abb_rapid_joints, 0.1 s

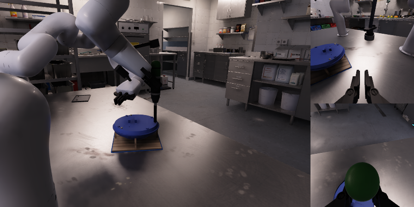R joints 37 -12 9 141 -61 42 -77, 443 -66 223, 70 -15 -70, -21 -98 0, 33. L joints -31 54 39 93 13 100 -139, 434 196 97, -80 -52 -31, -54 84 0, 10. Camera 101 -587 343, 54 79 -30, 83 -56 1
T_ROB_R: MoveAbsJ [37.3,-11.7,9.3,140.8,-61.0,42.0,-76.7], vmax, fine, tool0;
T_ROB_R: g_MoveTo 33.2;
T_ROB_L: MoveAbsJ [-31.3,53.9,39.3,93.0,13.2,100.1,-139.2], vmax, fine, tool0;
T_ROB_L: g_MoveTo 10.0;

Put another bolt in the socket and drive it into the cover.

T_ROB_R: MoveAbsJ [37.1,-11.4,9.3,141.3,-62.2,41.3,-75.4], vmax, fine, tool0;
T_ROB_R: g_MoveTo 0.0;
T_ROB_L: MoveAbsJ [-40.0,41.6,38.3,105.4,13.7,89.2,-142.3], vmax, fine, tool0;
